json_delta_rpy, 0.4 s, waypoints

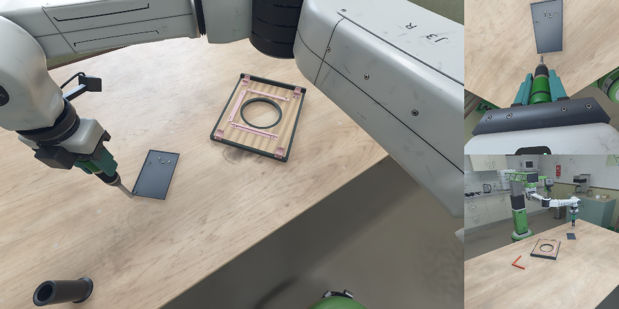R 793 284 192, 2 3 -100, -59 -80 -4, 31. Base. Head -31 59. Camera 500 160 549, 44 -27 -86, -52 -85 0

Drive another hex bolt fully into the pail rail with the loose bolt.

{"arm": {"position": {"x": 3.4, "y": 8.9, "z": 1.3}, "rotation": {"roll": -2.6, "pitch": 1.0, "yaw": 0.0}, "grip": 0.00}, "head": {"pan": -0.2, "tilt": 0.0}}
